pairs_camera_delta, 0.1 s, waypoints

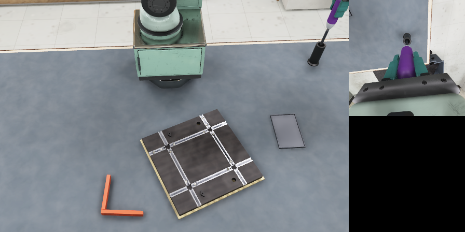R 597 -389 1264, 0 58 81, -9 -81 58, 35. Camera 1071, 0 -58 -81

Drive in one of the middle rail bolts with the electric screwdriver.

position x=-8 y=-7 z=-26 rotation rx=-0.3 ry=-0.1 rz=+0.0 grip=-10
